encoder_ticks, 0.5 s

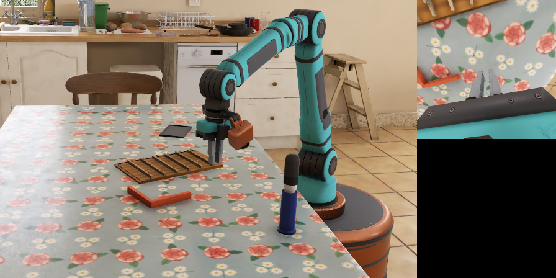R joints -12 15 92 0 73 -70, 785 160 851, -1 0 -100, -99 14 1, 12. Base. Camera 1841 1283 1395, -64 -70 -30, -74 67 3
1906,2224,3094,2045,2875,1255,12,0,0,2048

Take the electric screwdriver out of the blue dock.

1907,2224,3094,2046,2876,1254,12,14,17,2048
